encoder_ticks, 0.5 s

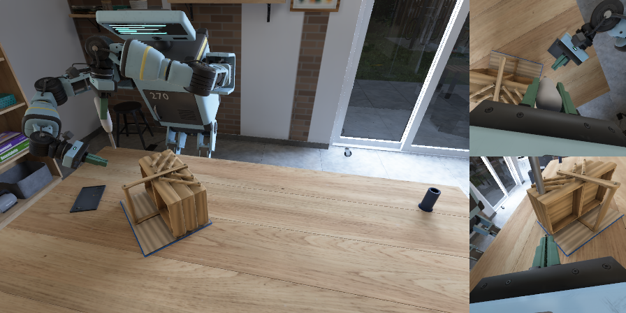R joints 109 35 -104 71 -23 68 81, 534 -94 923, -31 82 -48, 93 36 0, 2. L joints 125 7 -73 80 88 -98 33, 527 -42 1126, 19 -16 -97, -65 -76 0, 33. Torso joints 422. Base. Camera 1211 565 1468, -82 -18 -54, -21 98 0
3291,2442,861,2858,1789,2817,2966,2,3468,2126,1222,2955,3053,937,2423,33,422,0,0,2048

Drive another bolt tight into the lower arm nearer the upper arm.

3166,2518,965,2989,1916,2640,2915,4,3468,2126,1222,2955,3054,936,2423,0,422,0,0,2048
